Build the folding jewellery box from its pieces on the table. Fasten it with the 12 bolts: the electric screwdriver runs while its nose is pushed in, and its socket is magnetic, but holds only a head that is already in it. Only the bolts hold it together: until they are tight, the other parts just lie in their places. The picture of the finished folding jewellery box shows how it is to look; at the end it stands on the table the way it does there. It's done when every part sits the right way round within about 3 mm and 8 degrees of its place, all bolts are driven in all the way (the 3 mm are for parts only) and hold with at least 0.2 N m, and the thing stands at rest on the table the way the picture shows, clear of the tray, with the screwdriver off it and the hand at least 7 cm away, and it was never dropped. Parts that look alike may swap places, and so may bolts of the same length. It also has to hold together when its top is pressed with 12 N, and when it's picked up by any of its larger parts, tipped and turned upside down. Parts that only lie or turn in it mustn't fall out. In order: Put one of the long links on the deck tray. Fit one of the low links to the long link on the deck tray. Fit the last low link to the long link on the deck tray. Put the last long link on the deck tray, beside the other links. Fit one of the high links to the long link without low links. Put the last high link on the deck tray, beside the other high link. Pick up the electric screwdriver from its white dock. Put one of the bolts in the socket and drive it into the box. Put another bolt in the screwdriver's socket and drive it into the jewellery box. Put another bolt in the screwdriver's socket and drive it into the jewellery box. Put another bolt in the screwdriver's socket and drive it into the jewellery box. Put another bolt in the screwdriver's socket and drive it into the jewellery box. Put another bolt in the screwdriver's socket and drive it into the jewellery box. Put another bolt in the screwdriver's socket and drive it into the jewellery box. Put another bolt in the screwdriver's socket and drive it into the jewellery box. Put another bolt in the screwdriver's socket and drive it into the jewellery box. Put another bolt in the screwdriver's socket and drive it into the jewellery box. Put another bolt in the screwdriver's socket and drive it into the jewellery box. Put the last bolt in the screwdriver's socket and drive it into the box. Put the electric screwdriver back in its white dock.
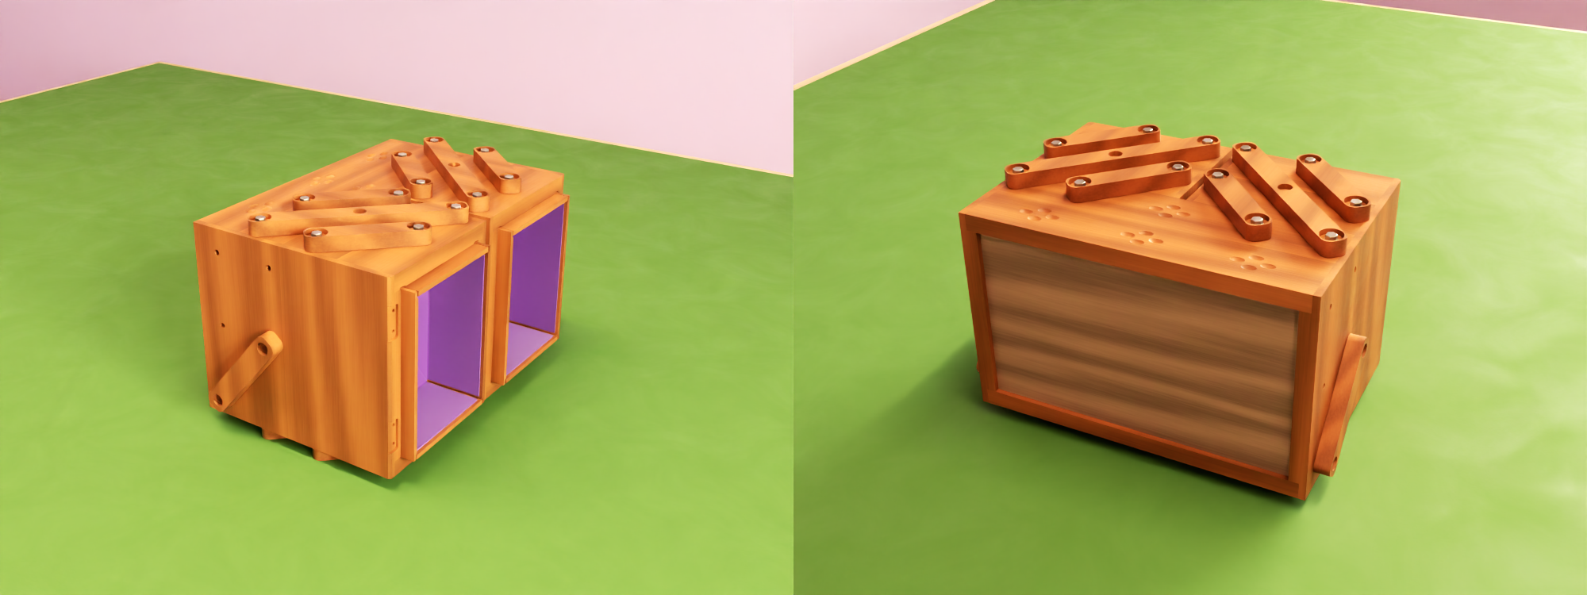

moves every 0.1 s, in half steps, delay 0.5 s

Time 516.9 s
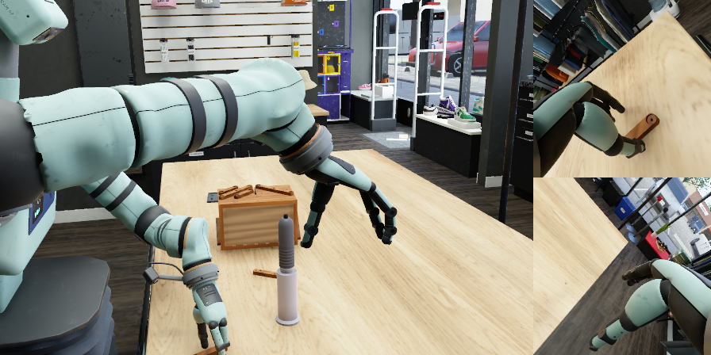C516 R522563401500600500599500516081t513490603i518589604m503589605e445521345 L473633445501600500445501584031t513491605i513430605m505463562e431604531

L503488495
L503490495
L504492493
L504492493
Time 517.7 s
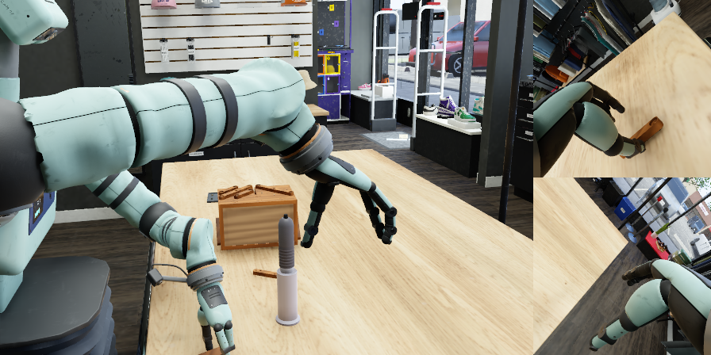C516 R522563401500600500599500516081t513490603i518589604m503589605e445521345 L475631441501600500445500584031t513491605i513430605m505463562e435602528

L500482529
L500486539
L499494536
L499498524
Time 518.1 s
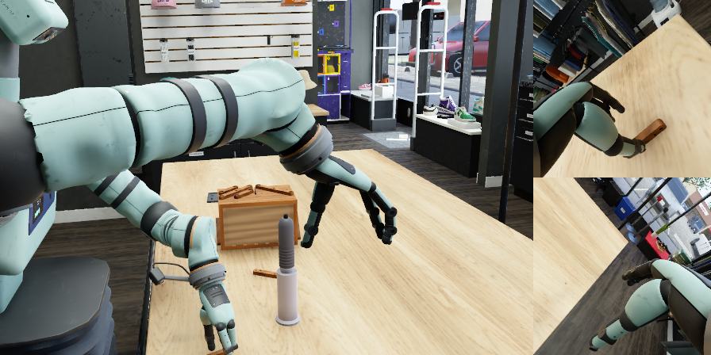C516 R522563400500600500599500516081t513490603i518589604m503589605e445521345 L476629440501600500445500584031t513491605i513430605m505463562e436601526

L498496512
L497496504
hold
hold
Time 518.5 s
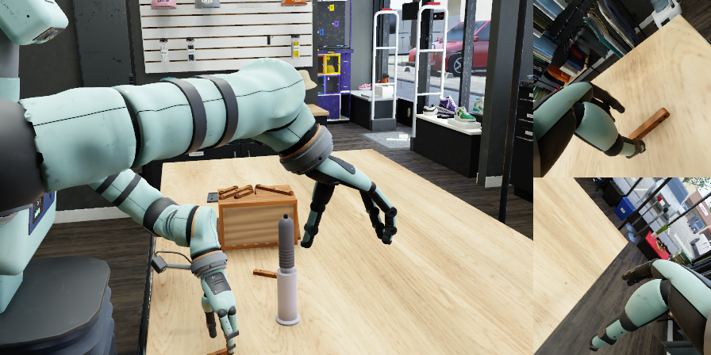C516 R522563401500600500599500516081t513490603i518589604m503589605e445521345 L477627447502600500445501584031t513491605i513430605m505463562e436600532

hold
hold
hold
hold
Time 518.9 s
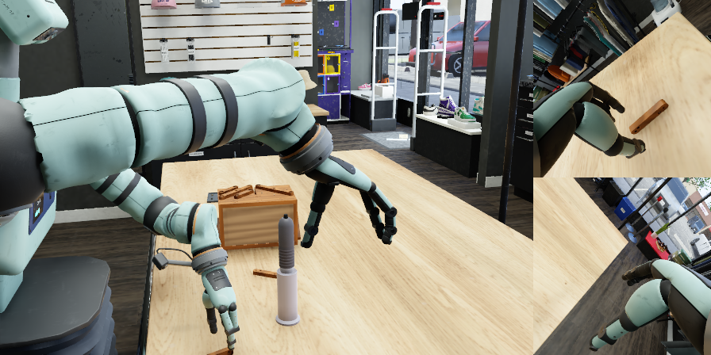C516 R522563400500600500599500516081t513490603i518589604m503589605e445521345 L477627448501600500445500584031t513491605i513430605m505463562e436600534

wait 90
L488502500500502500500
L472510496500506500500
L470520496500506500500
L478526497500504500500
L487520503
L492510509
L494502511
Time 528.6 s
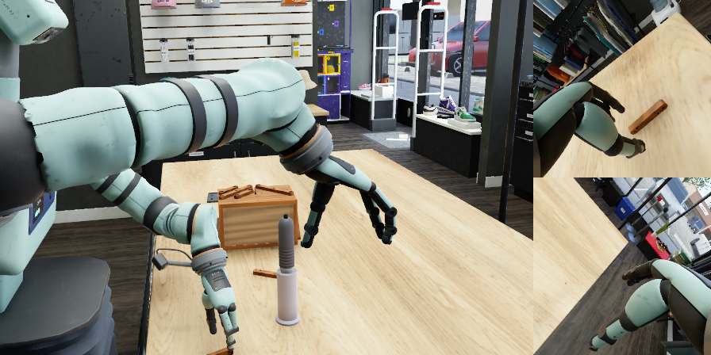C516 R522563401500600500599500516081t513490603i518589604m503589605e445521345 L476627448501600500446500584031t513491605i513430605m505463562e435600534

L494496511
L494492511
L494490509
L494490509
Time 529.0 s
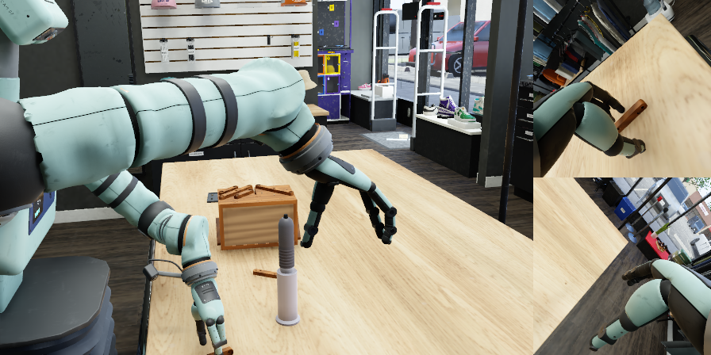C516 R522563401500600500599500516081t513490603i518589604m503589605e445521345 L471632448501600500449500586031t513491605i513430605m505463562e432603535

L492492511
L494486511500502500500
L496476507
L497476504500510500500
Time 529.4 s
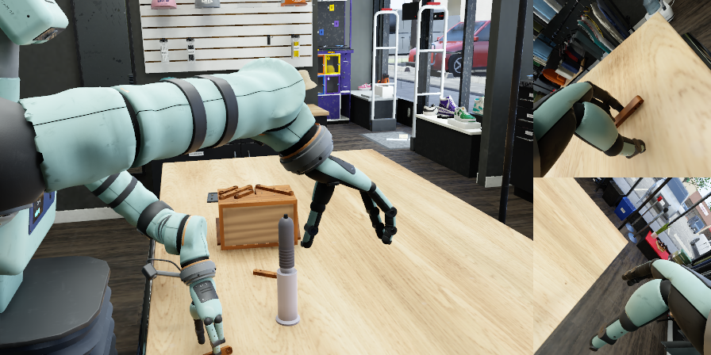C516 R522563401500600500599500516081t513490603i518589604m503589605e445521345 L470632450501600500448500586031t513491605i513430605m505463562e431603537

L498484500500522500500
L500492498500530500500t500503500i500497500
L502494498500534500500t500501500i500499500
L503494496500536500500t500506500i500495500e517484495
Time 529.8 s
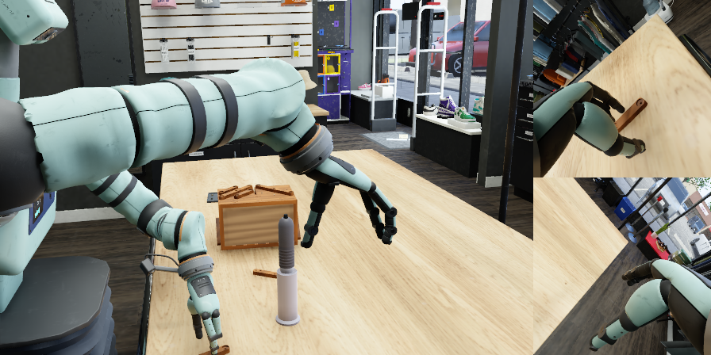C516 R522563401500600500599500516081t513490603i518589604m503589605e445521345 L469630452501600500449500586031t513491605i513430605m505463562e431602539

L501496496500538500500t500502500i500499500
L501496496500538500500t500506500i500494500
L500498498500536500500t500502500i500498500
L500498498500536500500t500506500i500494500
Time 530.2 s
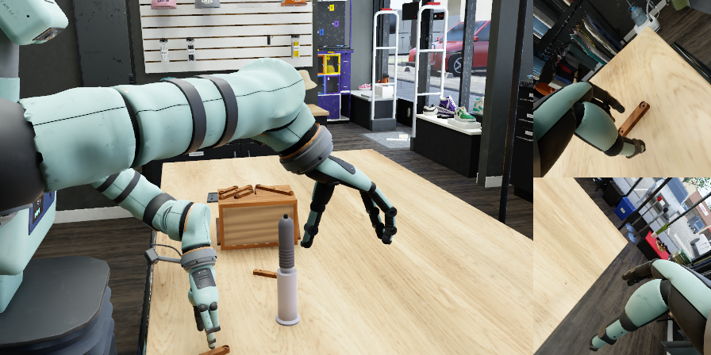C516 R522563401500600500599500516081t513490603i518589604m503589605e445521345 L469627451501600500465500594033t513492605i513429605m505463562e436598540

L501496496500538500500t500504500
L501496494500538500500t500506500i500494500
L501496496500536500500i500496500
L500496498500536500500t500506499i500494499
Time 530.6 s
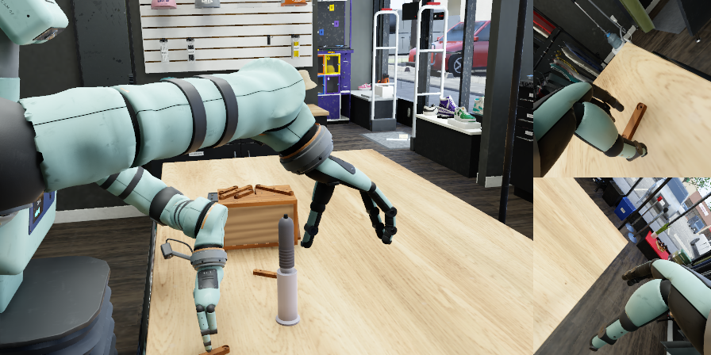C516 R522563401500600500599500516081t513490603i518589604m503589605e445521345 L470627450502600500494500600040t512496605i512425606m505463562e439595538

L500496498500536500500i500497499
L500496498500536500500t501505499i501495499
L502496498500536500500
L502498498500536500500
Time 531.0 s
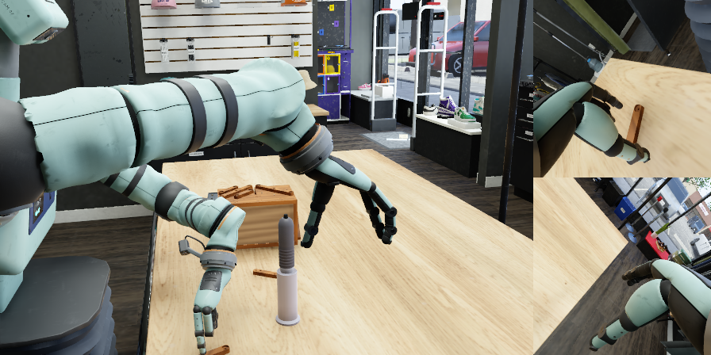C516 R522563401500600500599500516081t513490603i518589604m503589605e445521345 L471627449501600500522500597049t512502605i512419606m505463562e443591534

L501498496500538500500t500501500
L501496496500538500500
L499496496500536500500
L500498498500534500500
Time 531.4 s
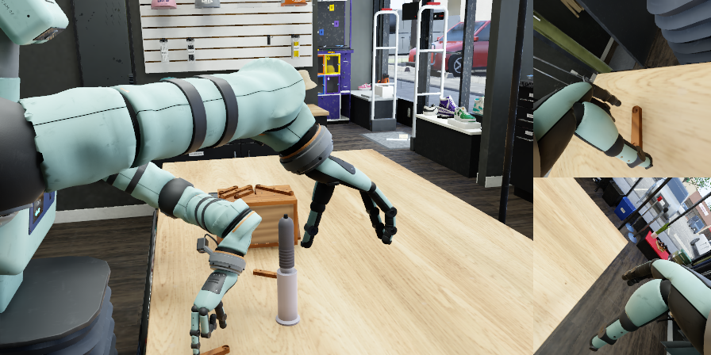C516 R522563401500600499599500516081t513490603i518589604m503589605e445521345 L471627448501600499549500587057t513508604i513413604m505463562e447588528

L500498498500530500500
L501496496500522498500
L503496495500516498500
L502498498500510500500
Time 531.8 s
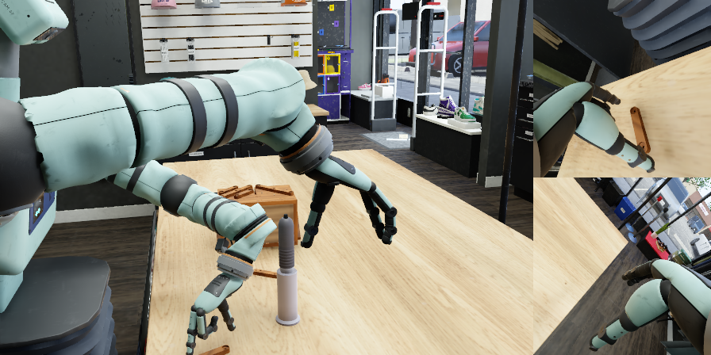C516 R522563401500600499599500516081t513490603i518589604m503589605e445521345 L472627447500600499572501570060t513510604i513412604m505463562e450584521

hold
L498496502
hold
hold
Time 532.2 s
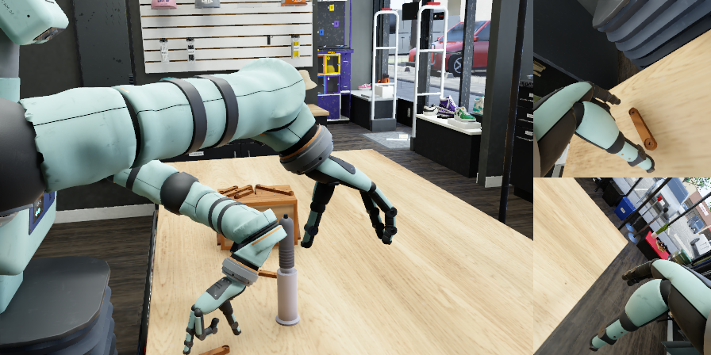C516 R522563401500600500599500516081t513490603i518589604m503589605e445521345 L472627446500600499584500554059t513510604i513412604m505463562e451581514

hold
hold
hold
hold
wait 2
